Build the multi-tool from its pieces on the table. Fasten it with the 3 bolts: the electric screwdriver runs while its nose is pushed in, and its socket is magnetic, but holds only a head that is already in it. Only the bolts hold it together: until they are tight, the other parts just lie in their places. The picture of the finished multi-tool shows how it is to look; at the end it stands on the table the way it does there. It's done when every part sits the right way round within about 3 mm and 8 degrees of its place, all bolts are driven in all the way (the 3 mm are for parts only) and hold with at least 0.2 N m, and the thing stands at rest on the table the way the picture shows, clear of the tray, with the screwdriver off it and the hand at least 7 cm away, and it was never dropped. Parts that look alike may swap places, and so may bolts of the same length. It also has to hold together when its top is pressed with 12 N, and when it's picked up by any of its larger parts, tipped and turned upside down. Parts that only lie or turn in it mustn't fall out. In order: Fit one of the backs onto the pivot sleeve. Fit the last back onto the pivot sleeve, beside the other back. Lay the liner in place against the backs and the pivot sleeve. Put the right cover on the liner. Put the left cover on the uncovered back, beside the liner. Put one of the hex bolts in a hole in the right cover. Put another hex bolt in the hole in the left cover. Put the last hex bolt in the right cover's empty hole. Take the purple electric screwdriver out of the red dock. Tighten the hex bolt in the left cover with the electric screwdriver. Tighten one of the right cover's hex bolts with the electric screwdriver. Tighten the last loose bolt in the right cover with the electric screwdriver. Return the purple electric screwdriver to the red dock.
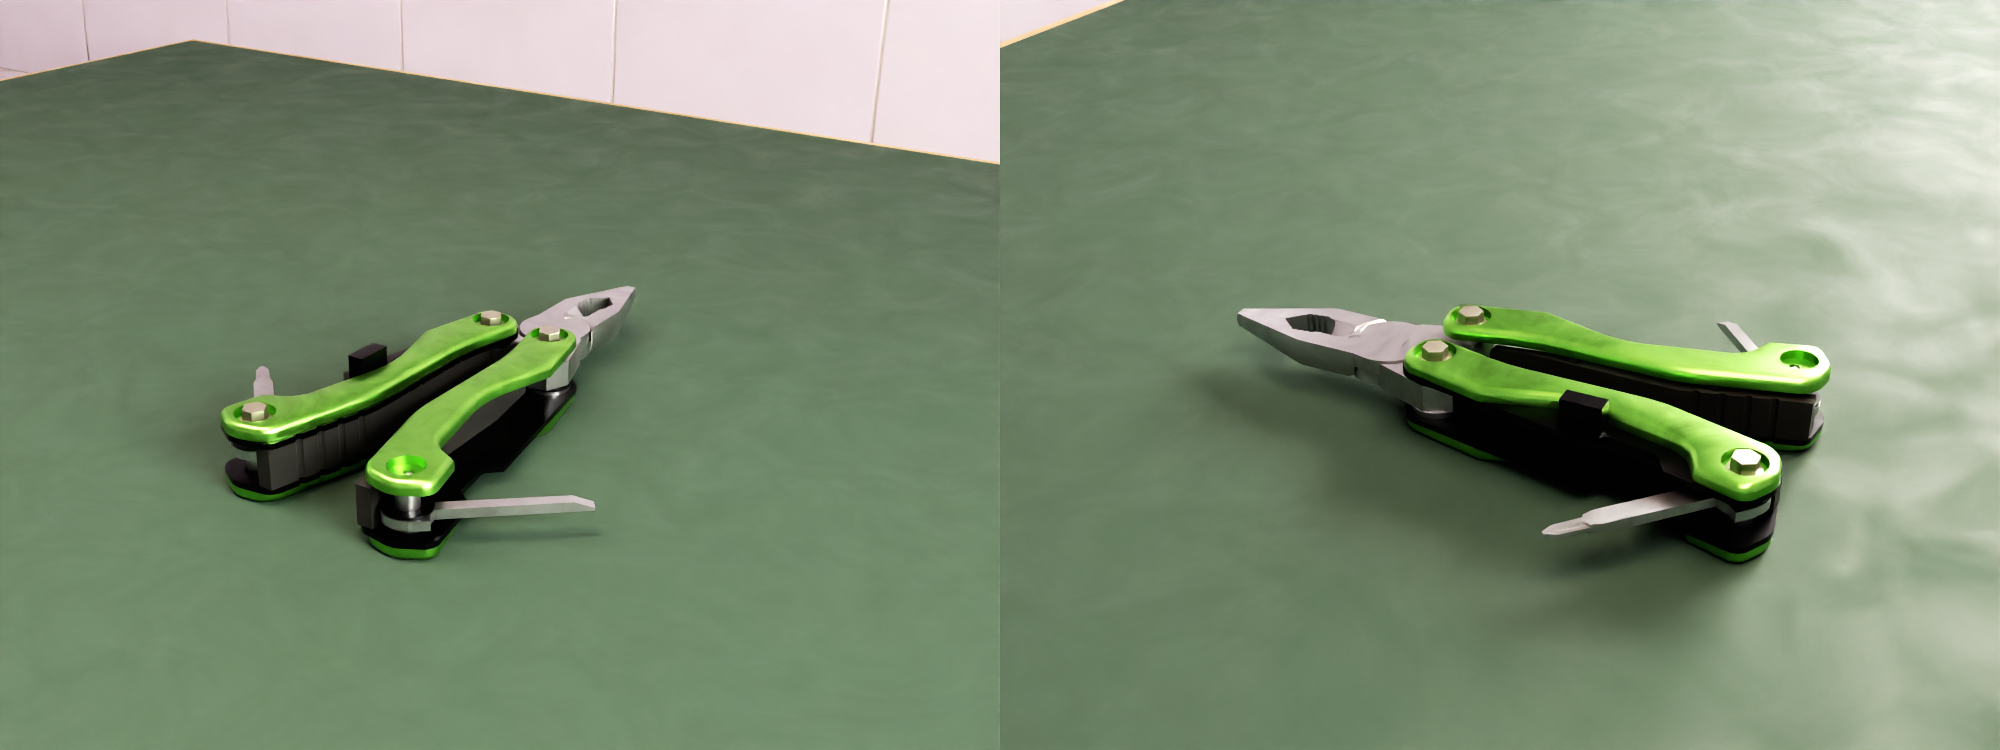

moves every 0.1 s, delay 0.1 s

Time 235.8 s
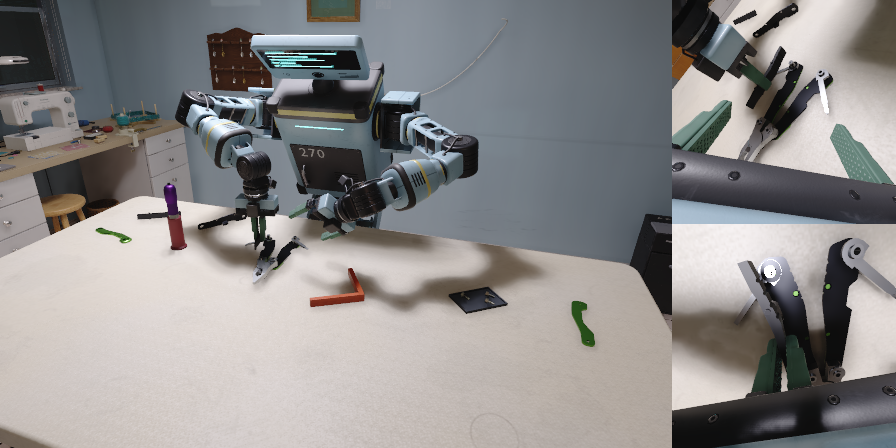C524 R449641534500600500599500486008e398557583 L481623521429553547568567528110e584579537

R513511499499501500500
R506510499
R502509499500500500500
R500509499
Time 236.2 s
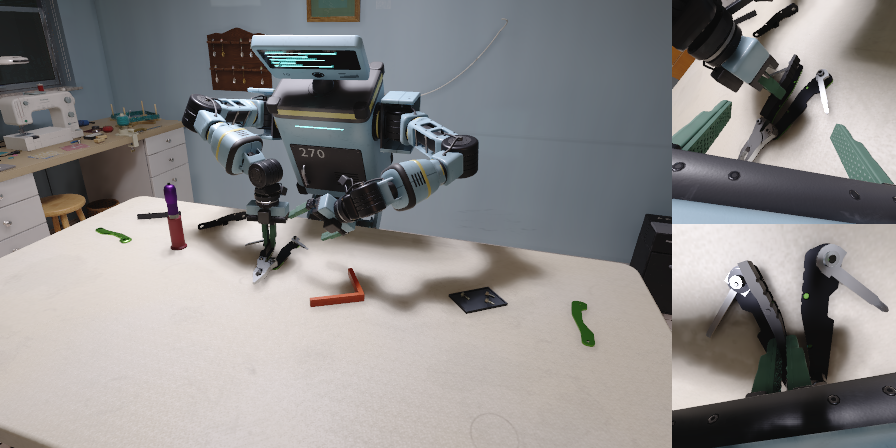C524 R454646534499600499599500485008e401560581 L481623521429553547568567528110e584579537

R499507500
R499504501
R499501500
R499501500
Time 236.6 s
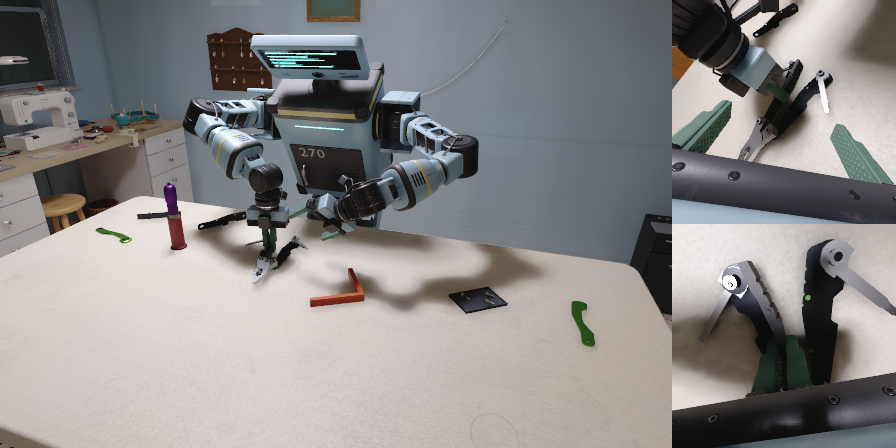C524 R454648534499600499599500486008e401562581 L481623521429553547568567528110e584579537

R498501500
hold
R499500499
hold
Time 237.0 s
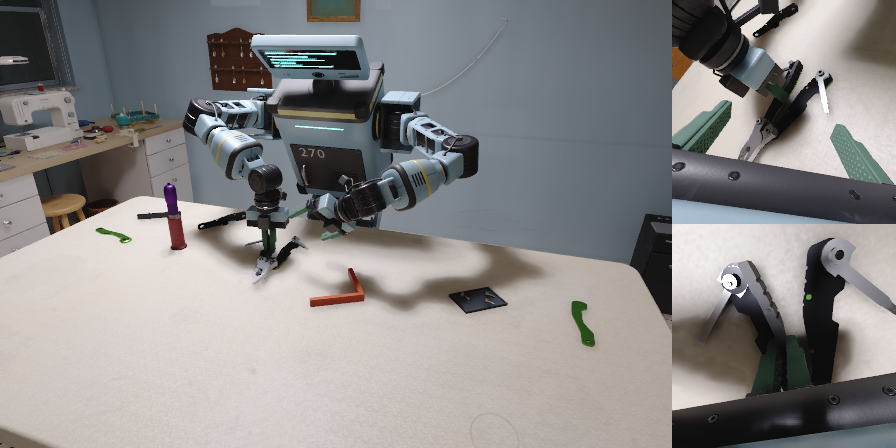C524 R454649534500600499599500485007e401562581 L482623521429553547568567528110e584579537

R500500498
hold
R501500499
hold
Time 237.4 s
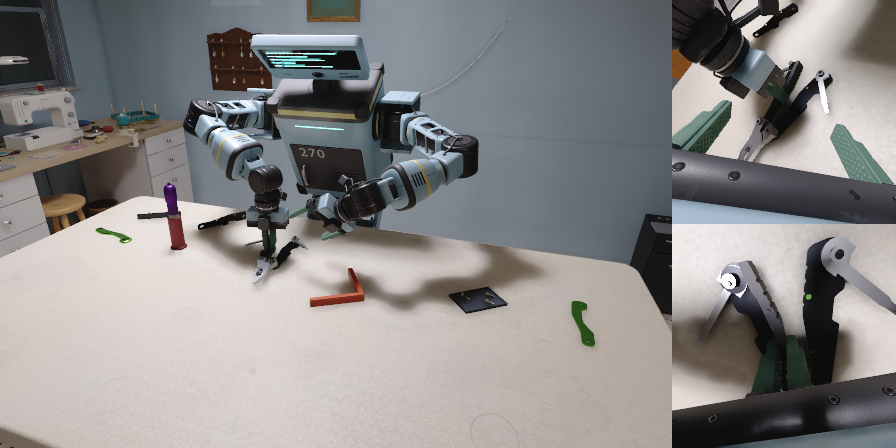C524 R454649534499600500599501486007e402562581 L481623521429553547568567528110e584579537

R501499500
R501500501
R500500501
R500500500
hold
R500501499
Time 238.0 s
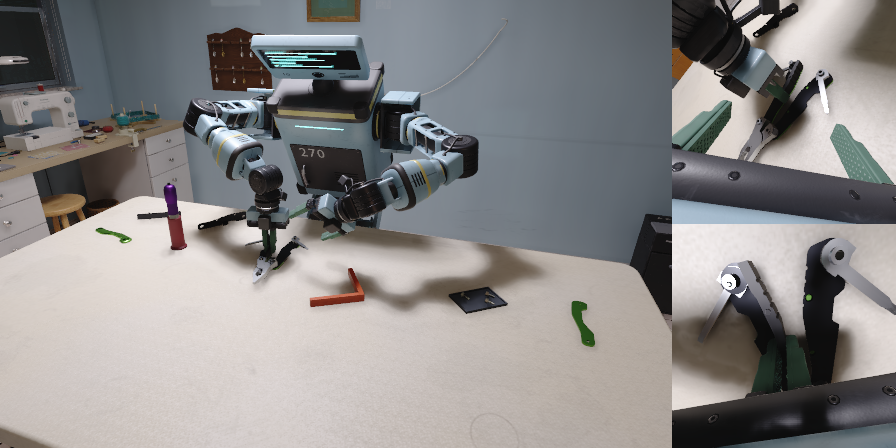C524 R454649534499600500599501486008e402562581 L481623521429553547568567528110e584579537

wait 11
R500502500500500500514
R500502500500500500507
hold
hold
hold
hold
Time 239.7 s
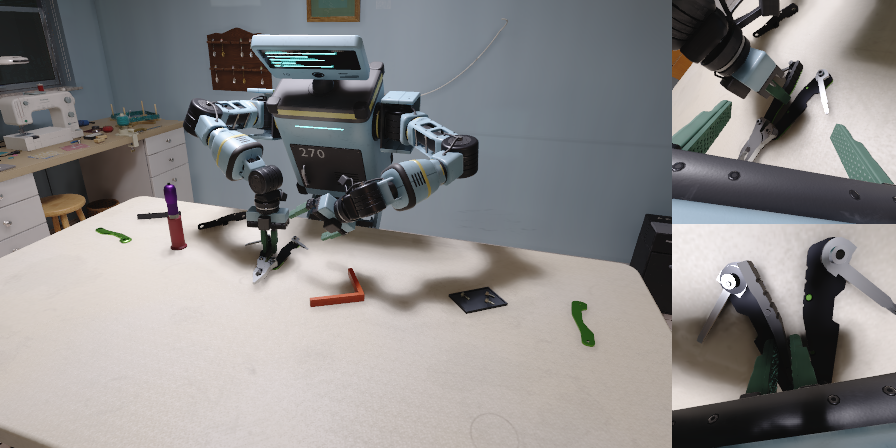C524 R454649534499600500599501486014e402562581 L482623521429553547568567528110e584579537

R500499500
R500495500
R500488500500500500506
R500478500
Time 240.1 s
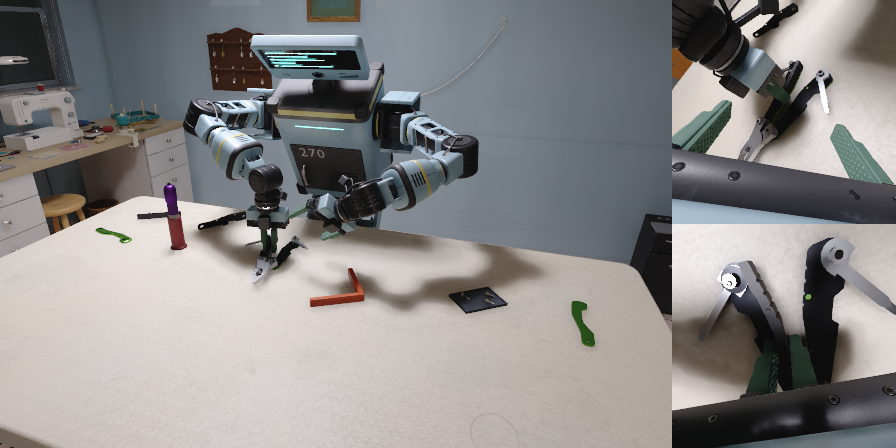C524 R454647534499600500599501486021e401561581 L481623521429553547568567528110e584579537

R499470500500500500504
R499470500
R501475500e500484504
R501484500 Le500496500
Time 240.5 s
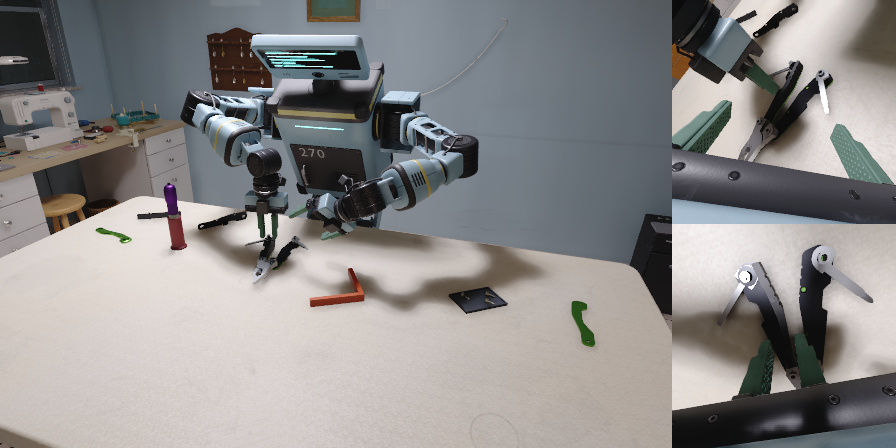C524 R454635534500600500599500486025e400554583 L481623521429553547568567528110e584579537

hold
R500498499
hold
hold
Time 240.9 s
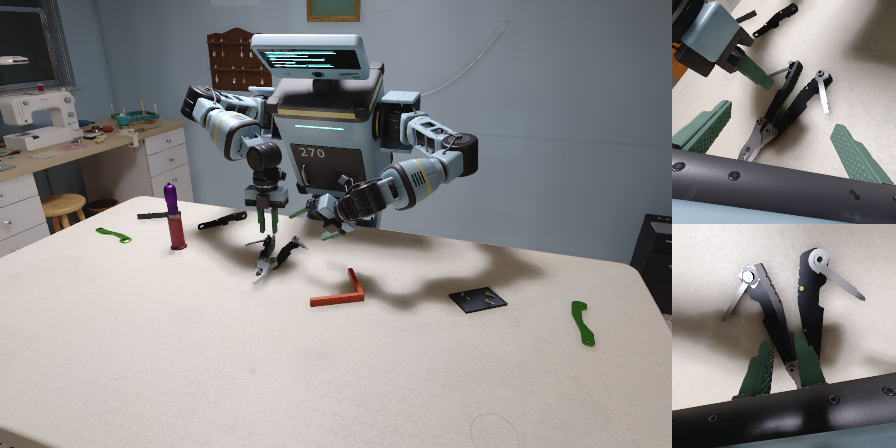C524 R454633533499600500599501486025e401552583 L481623521429553547568567528110e584578537

R500500500
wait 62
R500497500
R500489500
R499477500
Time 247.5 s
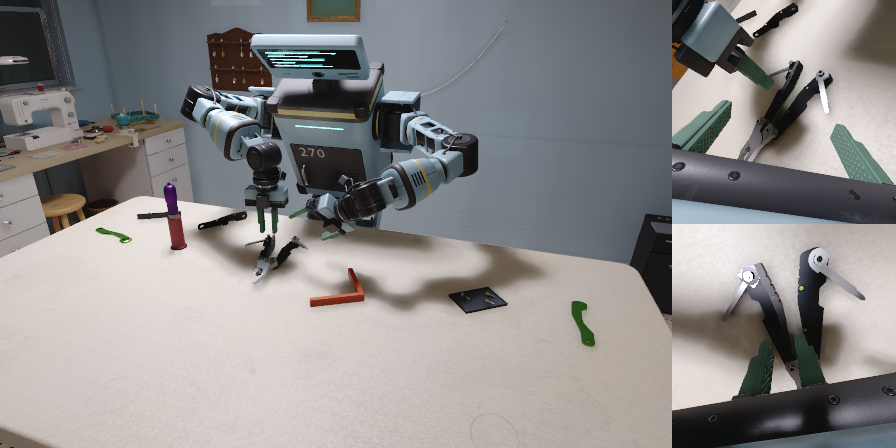C524 R454632533499600500599501486025e401551583 L481623521429553547568567528110e584578537

R499462500
R501450499
R501445499
R500445501
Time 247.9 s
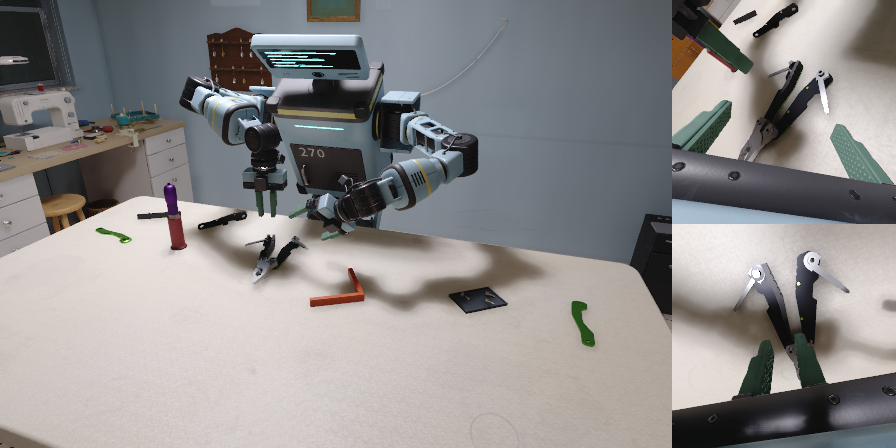C524 R454615533499600500599500486025e400542587 L481623521429553547568567528110e584578537

R495446504
R487454509499502500503
R473469518498508499500
R462487524497513499503
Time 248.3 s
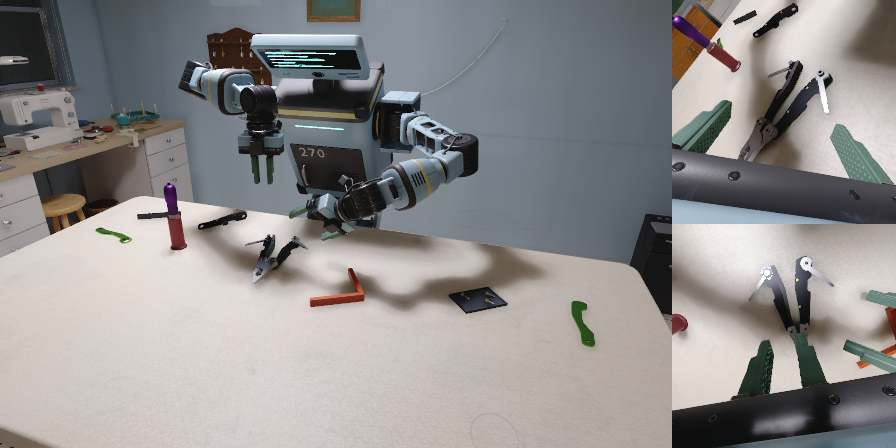C524 R450593536500600498599500483028e394534594 L482623521429553547568567528110e584578537

R456502527496514498500e458495537
R456512528496513498503e457505537
R457516529497513498500e455518537
R458517530497513498503
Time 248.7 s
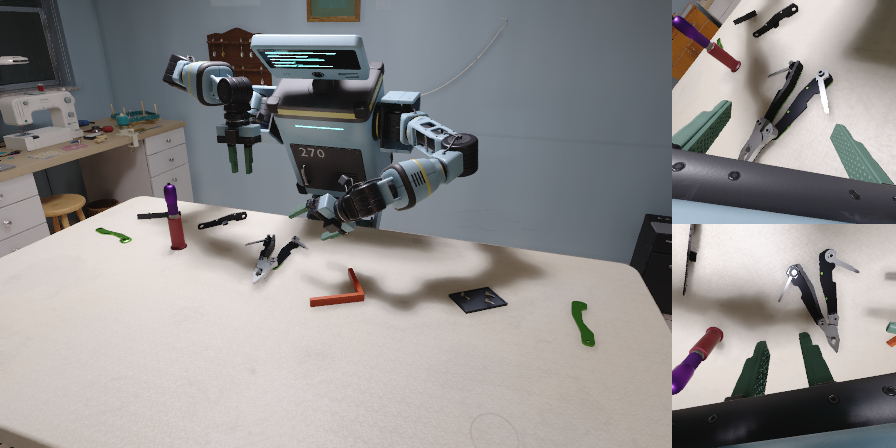C524 R431595548501600492593496464034e375536611 L482623521429553547568567528110e584578537

R458517529497513498500
R458517529496513498503
R458518528497513498500
R458517527497513498503
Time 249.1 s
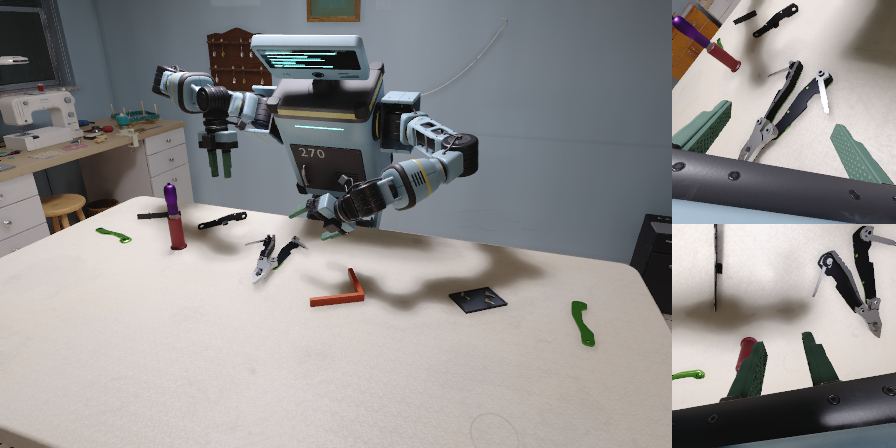C524 R413602561503599486584490446040e361545630 L482623521429553547568567528110e584578537

R458516526497513497500e478531549
R458516527497513497503
R457516527497513497500
R458516527497512497504
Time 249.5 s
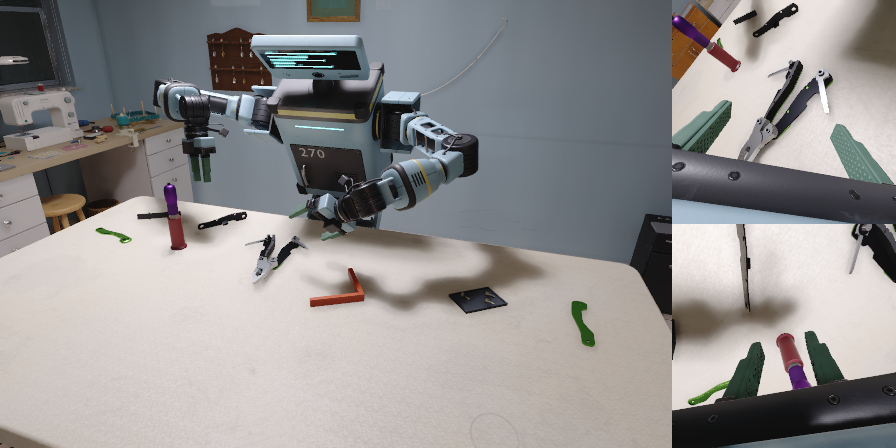C524 R395609572504598481571483432046e353558653 L481623521429553547568567528110e584578537

R458517528497512497500
R458518528497512496503
R457518526497513496500
R456518525497513496503
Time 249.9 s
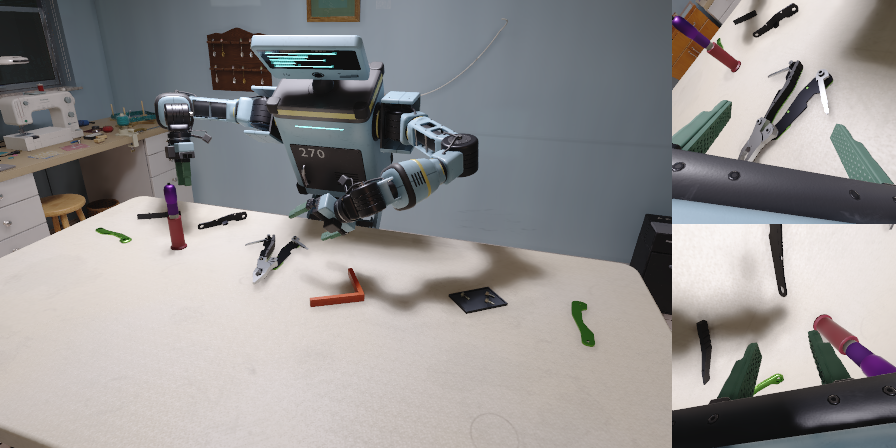C524 R377617584506597475556476421053e354571675 L482623521429553547568567528110e584578537

R457518526497512496500
R459518527497512496503
R459518527497513496500e514517531
R462519525498512496500
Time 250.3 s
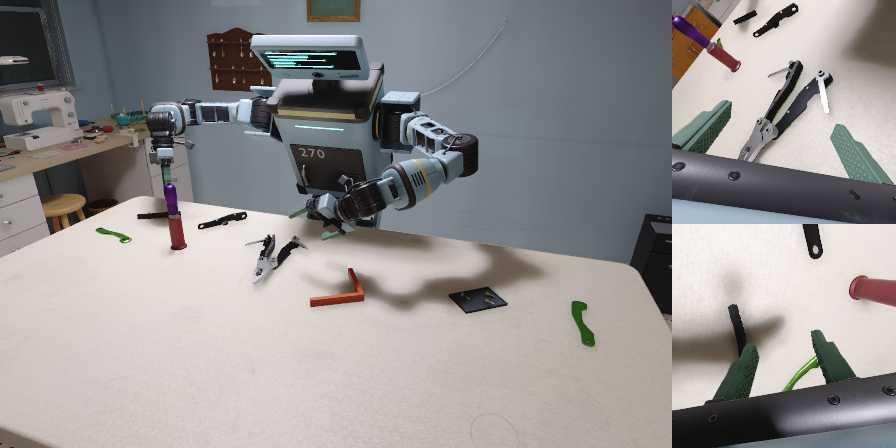C524 R358625596507595469539469413059e360579691 L482623521429553547568567528110e584578537

R469522521498510496500
R478525516498507497500
R488524508e504505506
R495518503500501500504
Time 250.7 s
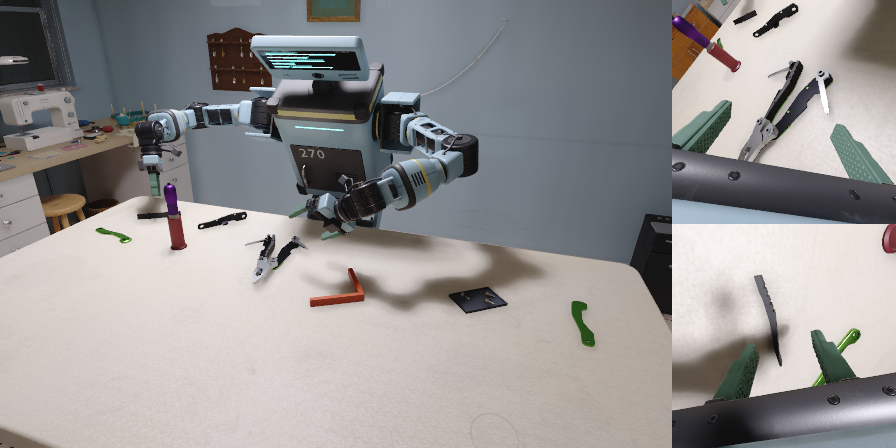C524 R346635604508593465525464410059e363582697 L481623521429553547568567528110e584578537

R498508500
R500503500500500500497
R500500500
hold
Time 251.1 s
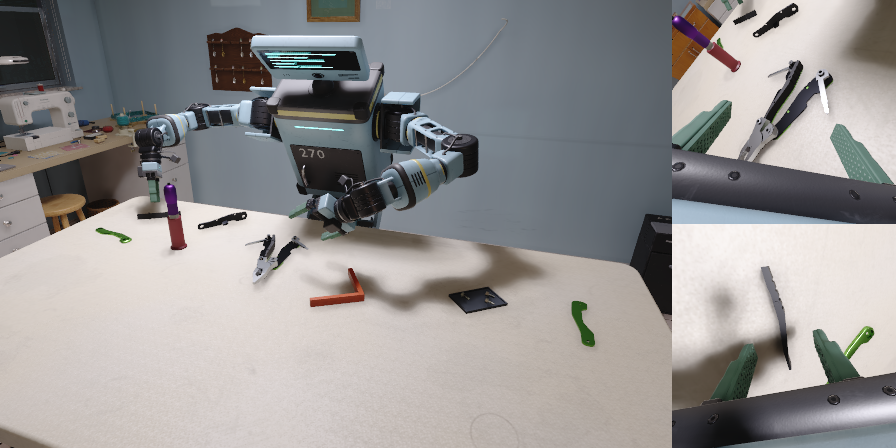C524 R345638604508593465525464410060e363582697 L482623521429553547568567528110e584578537

hold
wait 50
R501502500501500500489
R504506499
R508511497500500500469
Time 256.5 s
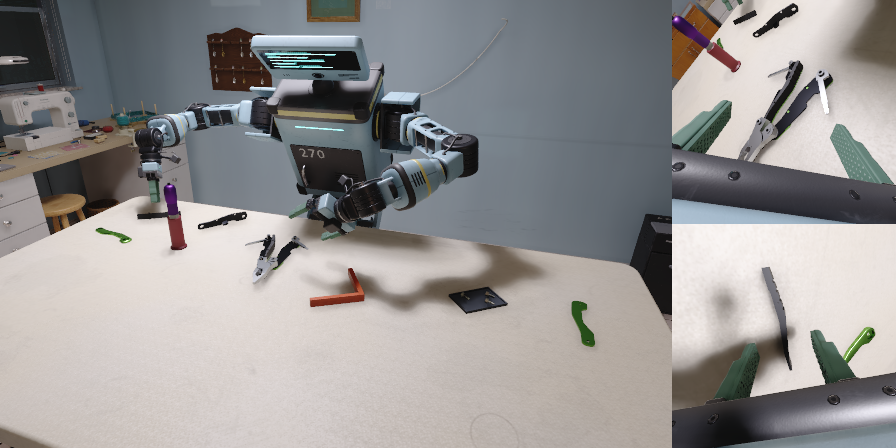C524 R346639604508594466525465410049e363581697 L481623521429553547568567528110e584578537

R511515496500500501500
R511517495500500501489
R508516495500500500500
R505514496500500500497
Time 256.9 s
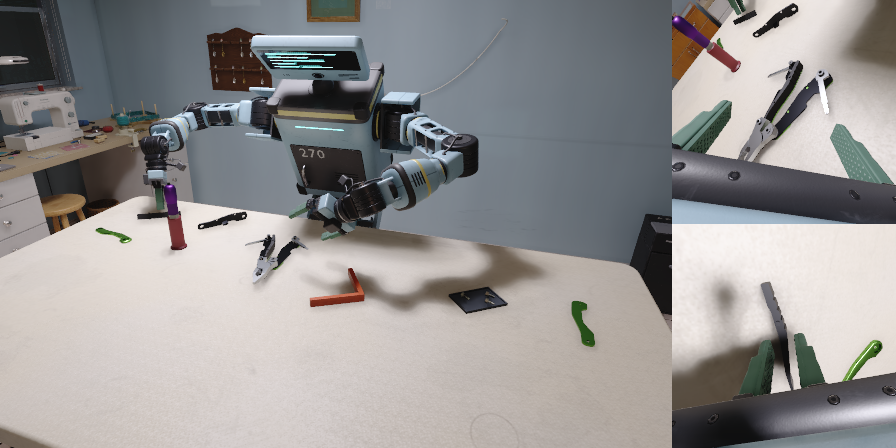C524 R350646602507594466525465410024e362580695 L482623521429553547568567528110e584578537

R502511496500500500500
R501508497
R500504499
hold
